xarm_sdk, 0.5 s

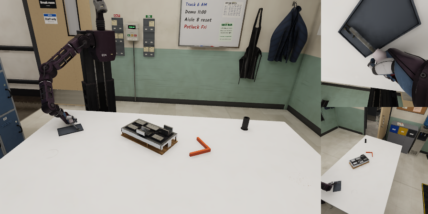R 260 -339 34, -1 98 -17, -9 -17 -98, 0, tips 30 53 86, 16 29 60, 5 28 60, -7 25 57, -18 24 55. Base. Camera 1539 -703 671, -68 61 -41, 66 75 2
arm.set_servo_cartesian([259.9, -339.4, 34.4, -100.0, 5.3, -0.4])
arm.set_gripper_position(0)
arm.move_thumb(30.1, 53.1, 86.4)
arm.move_index(16.4, 29.4, 59.7)
arm.move_middle(4.6, 27.6, 60.0)
arm.move_ring(-7.2, 24.5, 56.6)
arm.move_little(-18.0, 24.1, 54.8)
base.move(0.0, 0.0, 0.0)

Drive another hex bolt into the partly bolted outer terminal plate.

arm.set_servo_cartesian([262.5, -338.7, 38.6, -95.0, 5.4, -1.1])
arm.move_thumb(28.8, 55.1, 85.3)
arm.move_index(17.5, 38.3, 45.7)
arm.move_middle(4.6, 37.8, 49.3)
arm.move_ring(-8.4, 35.3, 46.2)
arm.move_little(-18.3, 34.6, 38.2)
base.move(0.0, -0.1, 0.0)
